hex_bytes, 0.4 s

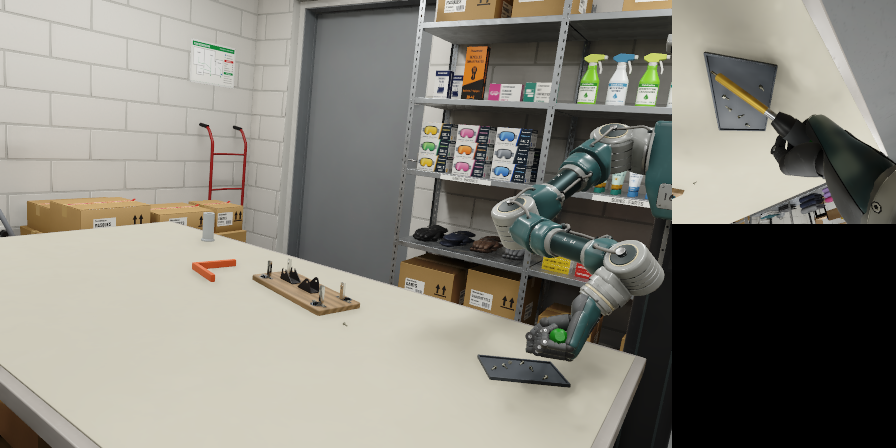R 354 330 858, -89 29 35, 11 89 -44, 0, tips 35 64 102, 20 38 67, 5 37 67, -9 34 61, -22 33 58. Base. Camera 420, 2 18 98, 100 -9 0

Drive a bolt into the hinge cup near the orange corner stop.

820532A6B94E77F9BEFFF800800800800800800800800800800800800800800800800800800
